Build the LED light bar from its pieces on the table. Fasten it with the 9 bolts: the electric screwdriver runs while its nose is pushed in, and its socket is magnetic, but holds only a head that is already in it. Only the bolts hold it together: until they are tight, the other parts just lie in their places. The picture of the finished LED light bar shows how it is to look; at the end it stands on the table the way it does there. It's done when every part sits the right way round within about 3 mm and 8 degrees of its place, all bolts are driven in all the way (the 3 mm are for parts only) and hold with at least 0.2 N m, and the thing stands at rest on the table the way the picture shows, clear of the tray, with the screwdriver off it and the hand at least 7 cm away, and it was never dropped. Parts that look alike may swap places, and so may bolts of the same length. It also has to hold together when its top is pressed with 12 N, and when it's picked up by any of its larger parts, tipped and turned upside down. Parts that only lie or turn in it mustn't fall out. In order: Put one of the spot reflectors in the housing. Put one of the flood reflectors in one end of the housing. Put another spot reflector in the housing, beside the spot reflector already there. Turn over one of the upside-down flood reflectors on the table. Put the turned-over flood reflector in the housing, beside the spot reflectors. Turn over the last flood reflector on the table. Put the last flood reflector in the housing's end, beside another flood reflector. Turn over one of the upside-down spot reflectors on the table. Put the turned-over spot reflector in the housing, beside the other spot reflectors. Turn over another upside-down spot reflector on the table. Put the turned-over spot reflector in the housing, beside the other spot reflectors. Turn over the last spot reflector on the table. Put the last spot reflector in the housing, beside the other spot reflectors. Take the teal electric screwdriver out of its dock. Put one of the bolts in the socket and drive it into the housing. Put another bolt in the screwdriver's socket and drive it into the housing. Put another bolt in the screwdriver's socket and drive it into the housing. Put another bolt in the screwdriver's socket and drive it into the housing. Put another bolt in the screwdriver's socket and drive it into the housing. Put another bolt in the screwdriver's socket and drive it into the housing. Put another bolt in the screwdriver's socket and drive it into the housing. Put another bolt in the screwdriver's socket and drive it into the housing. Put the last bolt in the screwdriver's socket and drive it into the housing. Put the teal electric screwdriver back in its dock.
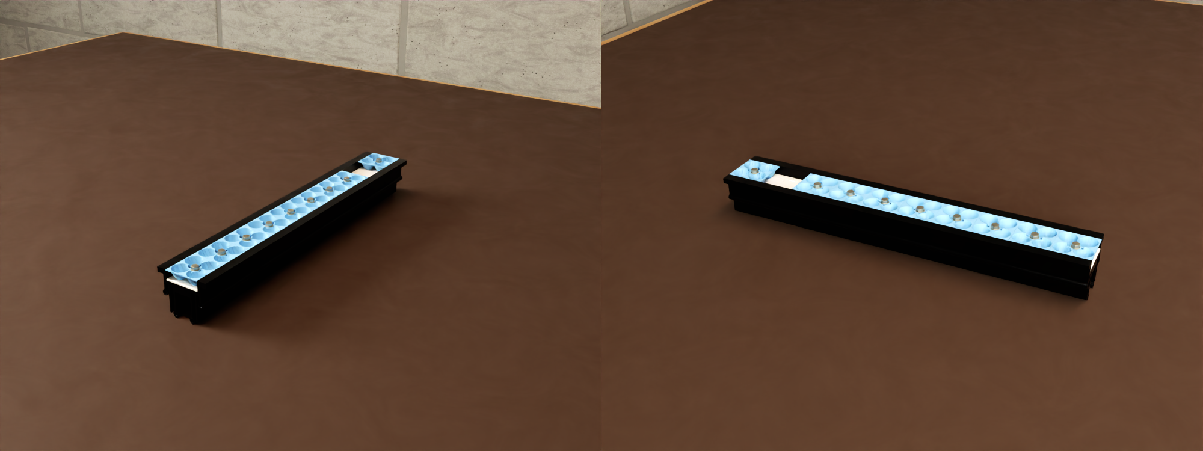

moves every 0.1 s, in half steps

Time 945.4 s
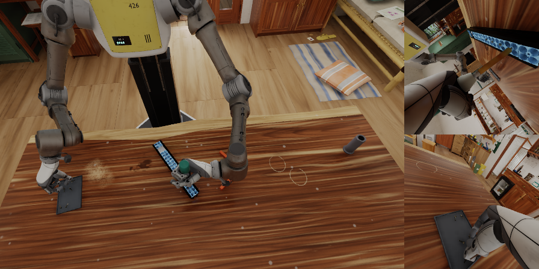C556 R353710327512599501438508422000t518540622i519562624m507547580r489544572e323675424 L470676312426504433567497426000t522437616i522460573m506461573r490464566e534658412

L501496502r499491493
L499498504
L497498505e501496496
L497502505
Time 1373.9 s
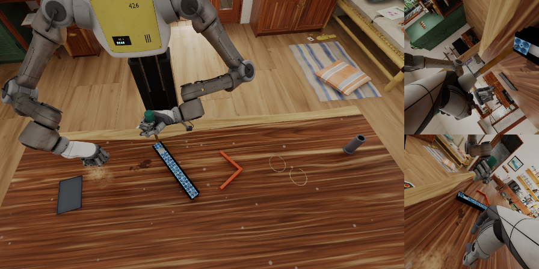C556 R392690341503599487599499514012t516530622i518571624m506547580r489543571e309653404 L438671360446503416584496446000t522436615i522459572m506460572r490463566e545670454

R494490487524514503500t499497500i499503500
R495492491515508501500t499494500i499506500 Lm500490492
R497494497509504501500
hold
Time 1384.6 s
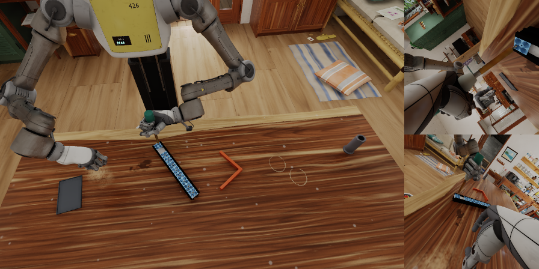C556 R391688339500600501600500507023t515523622i517578624m506547580r489543571e311651400 L438671360446503416584496446000t522436615i522459572m506460572r490463566e545670454

hold
Li500494490
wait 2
L500502500
L496508495
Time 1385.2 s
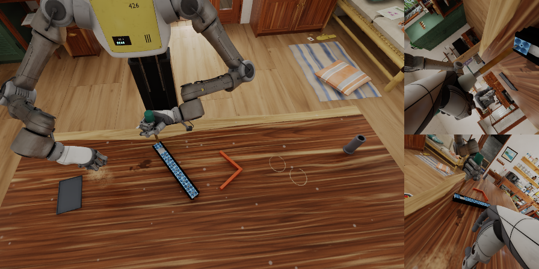C556 R391688339500600501600500507023t515523622i517578624m506547580r489543571e311651400 L438671360446503416584496446000t522436615i522459572m506460572r490463566e545670454

L495510491r499493493
L498508494
hold
L501500504
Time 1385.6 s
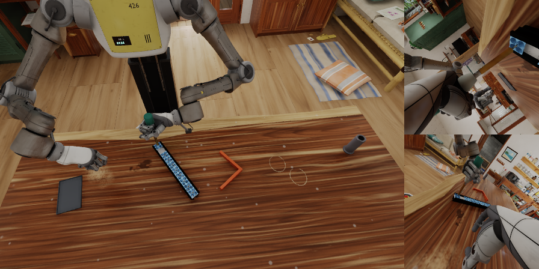C556 R391688339500600501600500507023t515523622i517578624m506547580r489543571e311651400 L437673359446503416584496446000t522436615i522459572m506460572r490463566e544671453

L501500504m501490492
L501500502
L498500501
L498500501
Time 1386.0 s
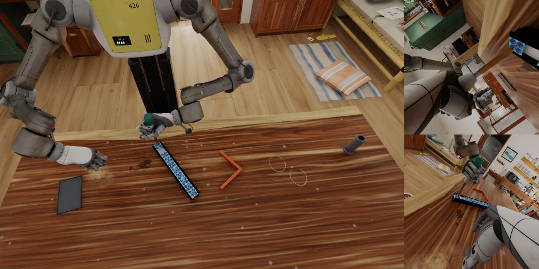C556 R391688339500600501600500507023t515523622i517578624m506547580r489543571e311651400 L437673359446503416584496446000t522436615i522459572m506460572r490463566e544671453

hold
L501500502
Lm500490491
L503500501
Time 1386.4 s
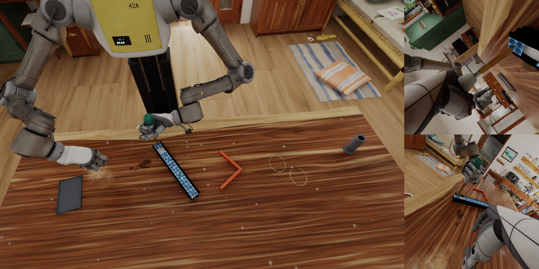C556 R391688339500600501600500507023t515523622i517578624m506547580r489543571e311651400 L437674359446503416584496446000t522436615i522459572m506460572r490463566e544671453

L503500501
Lm499490492
Lr499492494
hold
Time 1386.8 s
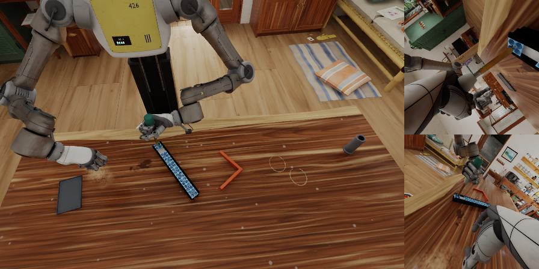C556 R391688339500600501600500507023t515523622i517578624m506547580r489543571e311651400 L437674359446503416584496446000t522436615i522459572m506460572r490463566e544671453

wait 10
Lm500490492
Li501494490
hold
hold
hold
Lr499493493
hold
hold
hold
hold
Lm501490491
hold
hold
Li500494490
Lm500490492
hold
hold
hold
hold
Lm499490492
Lr500492494
hold
hold
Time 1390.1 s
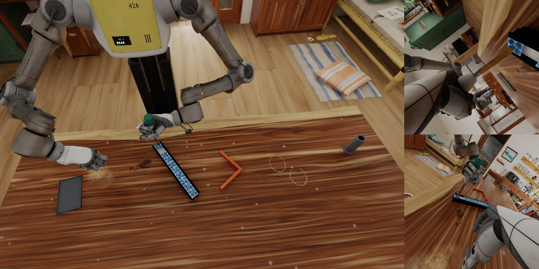C556 R391688339500600501600500507023t515523622i517578624m506547580r489543571e311651400 L437674359446503416584496446000t522436615i522459572m506460572r490463566e544671453

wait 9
Lm500490492r499493493
hold
hold
hold
hold
L501500504
L499504504
L499504503
L498502501
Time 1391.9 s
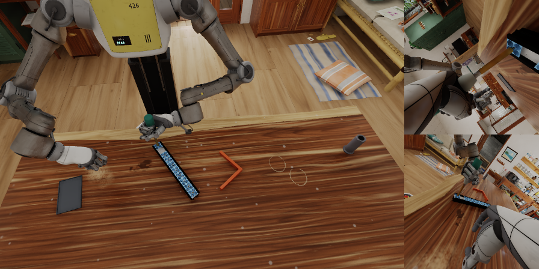C556 R391688339500600501600500507023t515523622i517578624m506547580r489543571e311651400 L437675359446503416584496446000t522436615i522459572m506460572r490463566e544671453

L500500500
L502500499
L504500499m501490491
L504500499
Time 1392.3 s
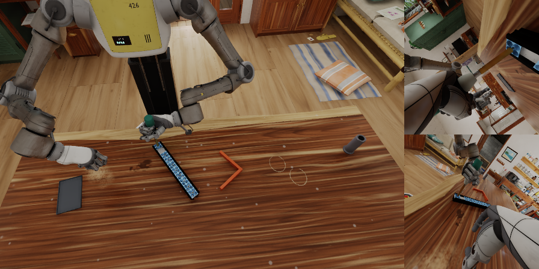C556 R391688339500600501600500507023t515523622i517578624m506547580r489543571e311651400 L437675358446504416584497446000t522436615i522459572m506460572r490463565e544671452

hold
L502500499r499492494
L499502503m500490492
L497502505
L496500508
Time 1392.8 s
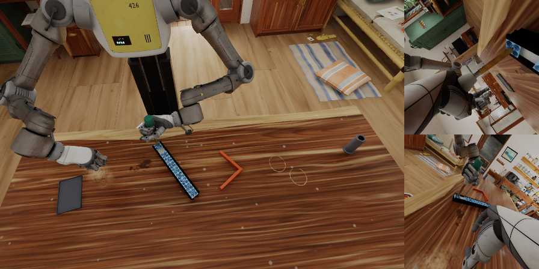C556 R391688339500600501600500507023t515523622i517578624m506547580r489543571e311651399 L437675358446504416584497446000t522436615i522459572m506460572r490463566e544671452

L494500508
L494500508
L496500508i501494490m500490492
hold
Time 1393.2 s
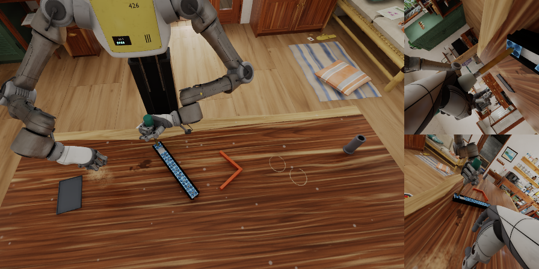C556 R391688339500600501600500507023t515523622i517578624m506547580r489543571e311651399 L436675359446504416584496446000t522436615i522459572m506460572r490463566e543671453

L501498504
L503500501
hold
L503504501m499490492
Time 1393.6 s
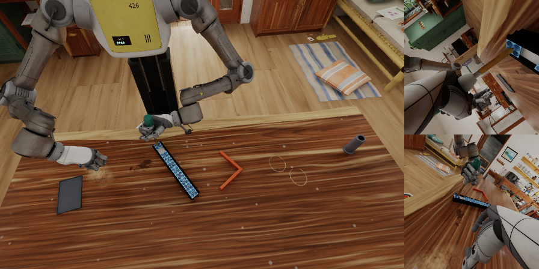C556 R391688339500600501600500507023t515523622i517578624m506547580r489543571e311651399 L437675359446504416584496446000t522436615i522459572m506460572r490463566e544671453

L501506502
L501506502
hold
L501504502
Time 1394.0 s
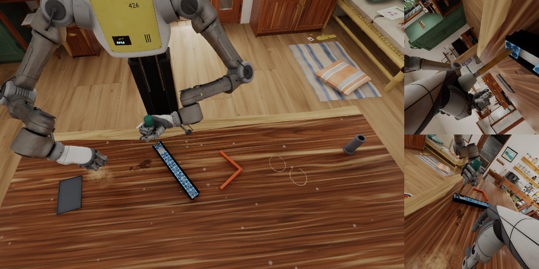C556 R390688339500600501600500507023t515523622i517578624m506547580r489543571e311651399 L437676359446504416584496446000t522436615i522459572m505460572r490463566e544671453

L501504502
L501504502m500490491
hold
Lm501490491
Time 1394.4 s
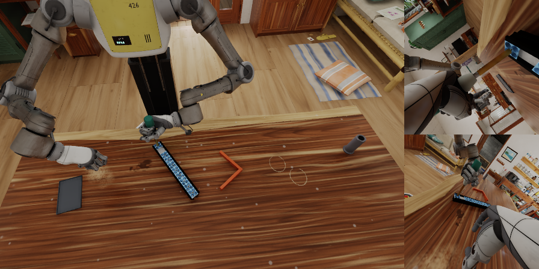C556 R390688339500600501600500507023t515523622i517578624m506547580r489543571e311651399 L437676359446504416584497446000t522436615i522459572m505460572r490463566e544671453

L501504504
Lr500492493
hold
hold
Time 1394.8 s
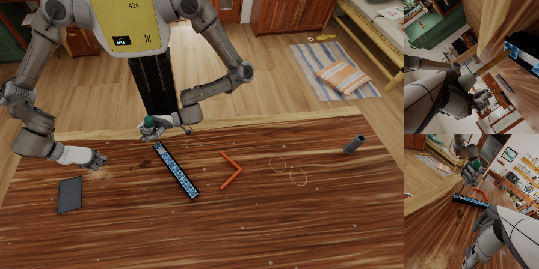C556 R391688339500600501600500507023t515523622i517578624m506547580r489543571e311651399 L437677359446504416584497446000t522436615i522459572m506460572r490463565e544671453

L499504503i500494490m500490492
hold
hold
hold
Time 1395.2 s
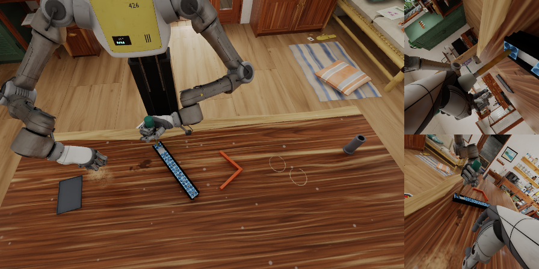C556 R391688339500600501600500507023t515523622i517578624m506547580r489543571e311651399 L437677359446505416584497446000t522436615i521459572m506460572r490463565e544671452

L501504502
hold
hold
L499504504
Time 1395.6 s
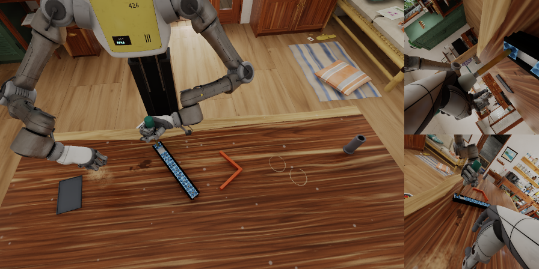C556 R391688339500600501600500507023t515523622i517578624m506547580r489543571e311651399 L437677358446505416584497446000t522436615i521459572m506460572r490463565e544671452

hold
hold
hold
L499504503
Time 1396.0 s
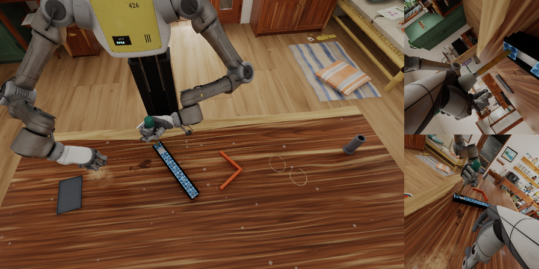C556 R391688339500600501600500507023t515523622i517578624m506547580r489543571e311651399 L437677359446505416584497446000t522436615i521459572m506460572r490463565e544671453

hold
Lr499492494
L501504504
hold
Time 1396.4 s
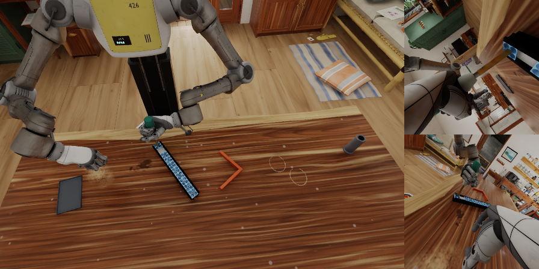C556 R391688339500600501600500507023t515523622i517578624m506547580r489543571e311651399 L437677359446505416584497446000t522436615i521459572m506460572r490463566e544671452

hold
hold
Lm499490492
hold
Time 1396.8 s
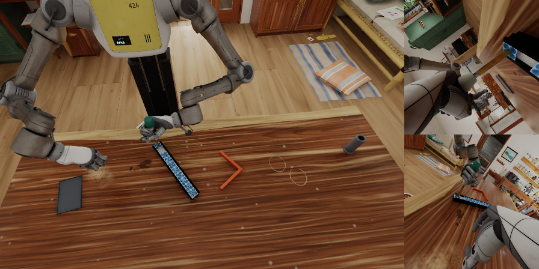C556 R390688339500600501600500507023t515523622i517578624m506547580r489543571e311651399 L437677359446504416584497446000t522436615i521459572m506460572r490463566e544671453

hold
Lm500490492
hold
Li501494490
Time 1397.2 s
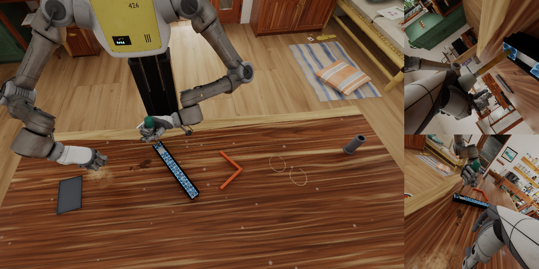C556 R390688339500600501600500507023t515523622i517578624m506547580r489543571e311651399 L437678359446504416584497446000t522436615i521459572m505460572r490463566e544671453

hold
hold
hold
hold
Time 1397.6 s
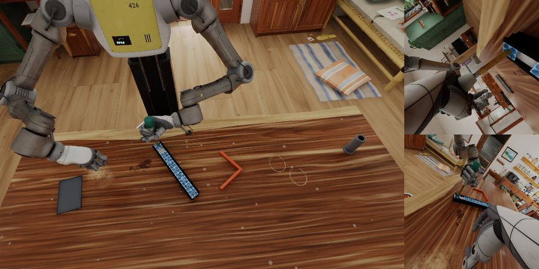C556 R391688339500600501600500507023t515523622i517578624m506547580r489543571e311651399 L437678359447504416584497446000t522436615i522459572m506460572r490463566e544671453

hold
Lm501490492
hold
hold
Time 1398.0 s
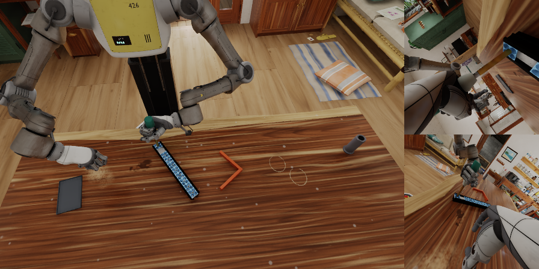C556 R391688339500600501600500507023t515523622i517578624m506547580r489543571e311651399 L437678359446504416584497446000t522436615i522459572m506460572r490463566e544671453

hold
hold
hold
hold
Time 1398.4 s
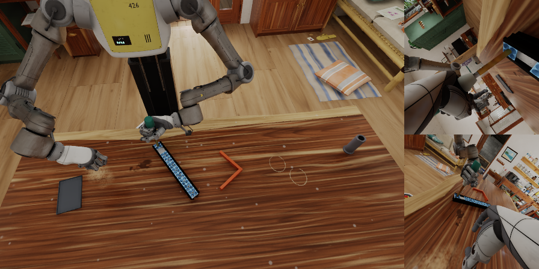C556 R391688339500600501600500507023t515523622i517578624m506547580r489543571e311651399 L437678359446504416584497446000t522436615i522459572m506460572r490463566e544671453

hold
Lm500490492r499493493
hold
hold
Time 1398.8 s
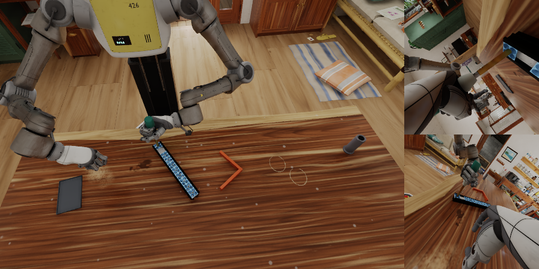C556 R391688339500600501600500507023t515523622i517578624m506547580r489543571e311651399 L437678359446504416584497446000t522436615i522459572m506460572r489463565e544671453

hold
hold
Lr500492493
hold
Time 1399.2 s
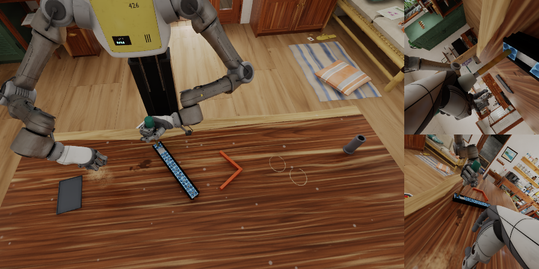C556 R391688339500600501600500507023t515523622i517578624m506547580r489543571e311651399 L437678359446504416584497446000t522436615i522459572m506460572r490463565e544671453

hold
hold
hold
L501498504
L501494504m499490492
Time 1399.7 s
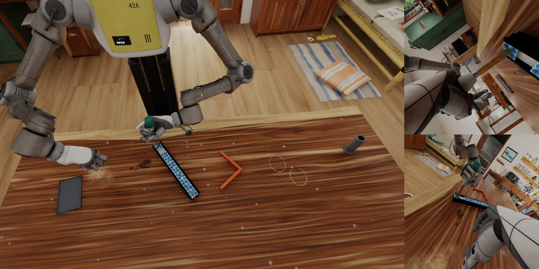C556 R391688339500600501600500507023t515523622i517578624m506547580r489543571e311651399 L437677359446504416584497446000t522436615i522459572m506460572r490463565e544671453

L501494504
L503496501501500504500
L510500493509500510500r499492494
L517502482519500515500
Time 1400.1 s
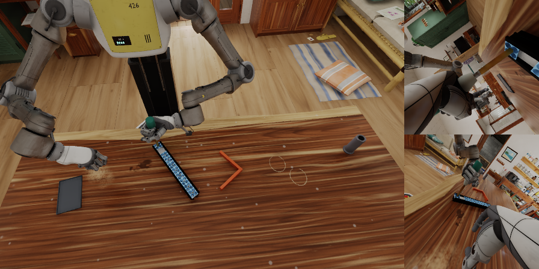C556 R391688339500600501600500507023t515523622i517578624m506547580r489543571e311651399 L438677357446506416584503446000t522436615i522459572m505460572r490463566e544671452

L519506475524500517500
L519508475525500519500
L519510475525500519500m500490491
L517512476524500517500
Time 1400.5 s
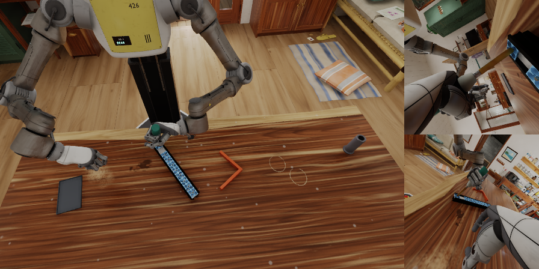C556 R391688339500600501600500507023t515523622i517578624m506547580r489543571e311651400 L442679353445512417583521448000t522436615i522459572m505460572r490463566e542672451

L516514478524500517500
L514512483521500514500i500494490m501490492
L506506494511500509500
L501498502
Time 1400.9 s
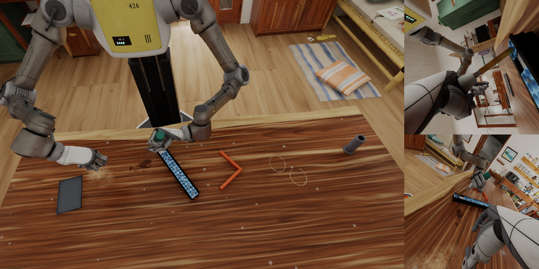C556 R391688339500600501600500507023t515523622i517578624m506547580r489543571e311651400 L445682349443518419580536452000t522436615i521459572m506460572r490463566e539674450

L498490507499500498500r500493493
L495482512494500495500e513488496
L490472522486498488500
L487468531477498482500
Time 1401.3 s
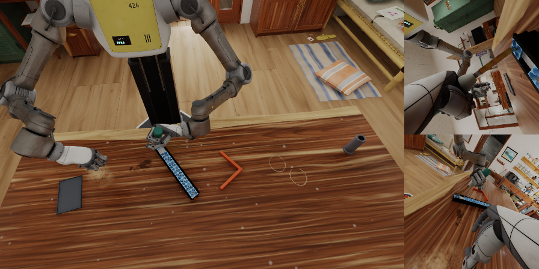C556 R391688339500600501600500507023t515523622i517578624m506547580r489543571e311650400 L443678351445515418582527450000t522436615i522459572m506460572r490463566e542672451

L484470541472500479500
L484476543472500477500
L484482543472500479500
L484486536476500483500r499493493e516488505
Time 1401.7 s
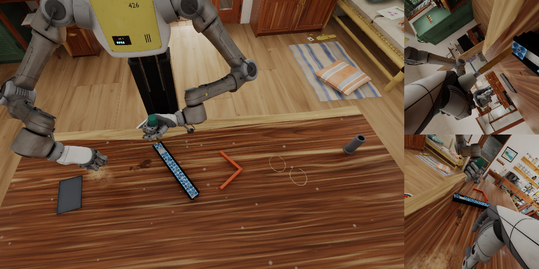C556 R391688339500600501600500507023t515523622i517578624m506547580r489543571e311650400 L440674360446506416584504446000t522436615i522459572m506460572r490463566e547668452

L487490525484500488500m499490492
L493492513491500492500
L498498507
hold
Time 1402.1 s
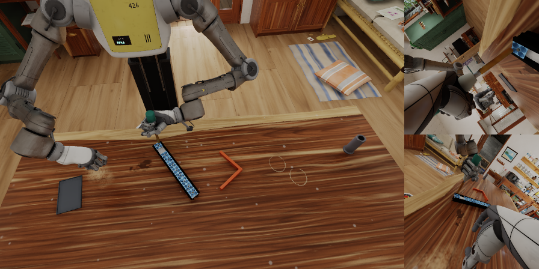C556 R391688339500600501600500507023t515523622i517578624m506547580r489543571e311650400 L438673362446503416584496446000t522436615i521459572m506460572r490463565e548667453

hold
hold
hold
hold
hold
hold
Lm500490492
hold
hold
hold
hold
hold
Lr499492494
hold
hold
Lm501490491
hold
hold
Li501494490
hold
Lm500490492
hold
Lr499493493
hold
hold
Lm499490492
hold
Lr500492493
hold
hold
hold
hold
hold
hold
Lm500490492
Li500494490
hold
hold
hold
Lr499492493
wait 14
Lm501490492r499492494
hold
hold
hold
hold
Lm500490492
hold
hold
hold
Lm499490492
Lr499493493
hold
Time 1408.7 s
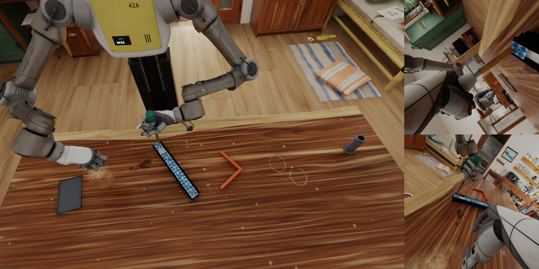C556 R391688339500600501600500507023t515523622i517578624m506547580r489543571e311650400 L438673362446503416584497446000t522436615i522459572m506460572r489463566e548667454

hold
hold
hold
hold
hold
hold
Lm500490491
hold
hold
hold
hold
hold
Lr500492493
Li501494490
hold
hold
Lm501490492
hold
hold
Lm500490492
hold
hold
hold
hold
Lm499490492
hold
Lr499492494
Li500494490
hold
hold
hold
hold
Lm500490492
hold
Lr499493493
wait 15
Lm501490492
hold
hold
hold
hold
hold
Lm500490492
hold
hold
Lm499490492
hold
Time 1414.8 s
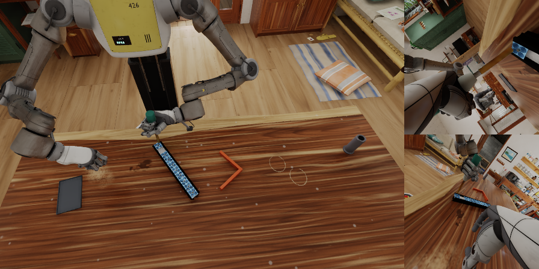C556 R391688339500600501600500507023t515523622i517578624m506547580r489543571e311650400 L438673362446503416584497446000t522436615i522459572m506460572r490463566e548667454

B503506500
B509518500
B516531500
Lr500492493 B520540500
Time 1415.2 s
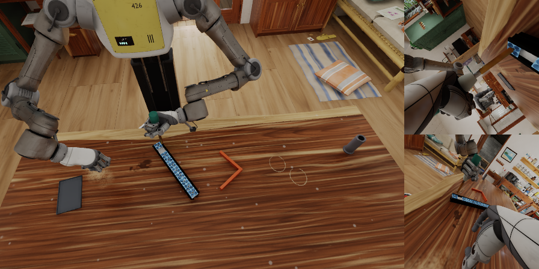C556 R397688337501600501600499507023t515523622i517578624m506547580r489543571e318651397 L444672359447503415584496447000t522436615i522459572m506460572r490463566e555667451

B520540500
B516532500
B509518500
Lm500490491
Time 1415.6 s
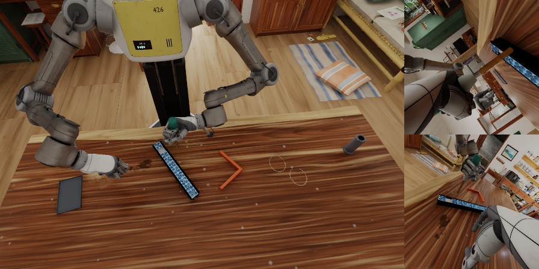C556 R413688331500600501600500507023t515523622i517578624m506547580r489543571e332650392 L461673353446502416584497446000t522436615i522459572m506460572r490463566e569667446

hold
hold
hold
hold
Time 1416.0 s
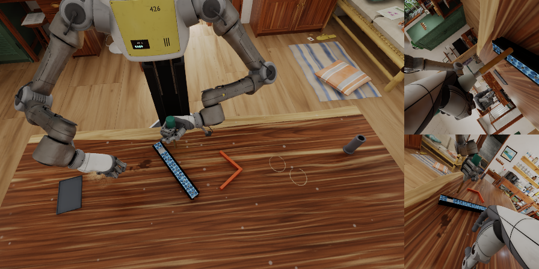C556 R411688331501600501600499507023t515523622i517578624m506547580r489543571e332650392 L459673354446503416584497446000t522436615i522459572m506460572r490463565e569667446

hold
hold
hold
hold
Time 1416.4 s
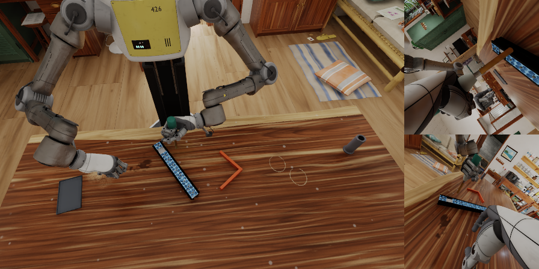C556 R411688331500600501600500507023t515523622i517578624m506547580r489543571e332650392 L459673354446503416584497446000t522436615i522459572m506460572r490463565e569667446

Lm500490492r499492493
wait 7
Li501494490
hold
hold
hold
hold
hold
hold
L503490503
L508476504501498497500
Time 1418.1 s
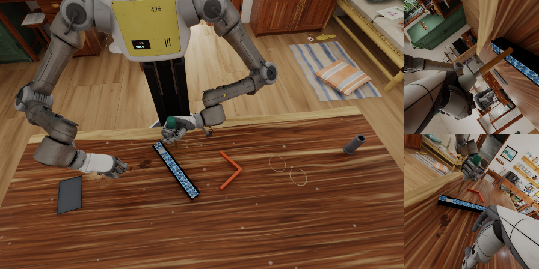C556 R411688331500600501600500507023t515523622i517578624m506547580r489543571e332650392 L460672354446503416584497446000t522436615i522459572m506460572r490463565e569667446

L520462502501494497500
L537448503501490497500
L558442503501486497500
L576448503499482498500e525482547
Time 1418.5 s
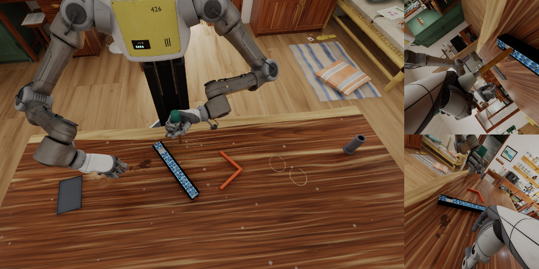C556 R411688331500600501600499507023t515523622i517578624m506547580r489543571e332650392 L467663354452504412588495452000t522436615i522459572m506460572r490463565e572666451

L589458503500480500500i500494490
L594466504500478500500e530472562
L596474505500476500500r499492494
L598482505500476500500e527466567
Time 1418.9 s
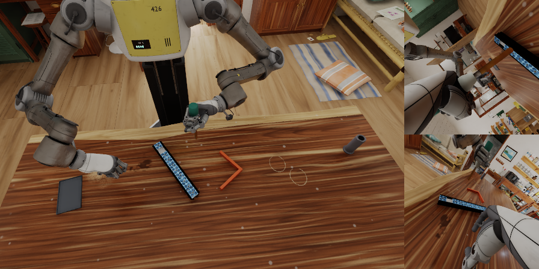C556 R412688331500600501600500507023t515523622i517578624m506547580r489543571e332650392 L485656354464505407593495463000t522436615i522459572m506460572r490463565e579659463

L598490505500476500500
L600496506498476501500
L602498510498474501500e522454564
L602500512500474500500e519456565
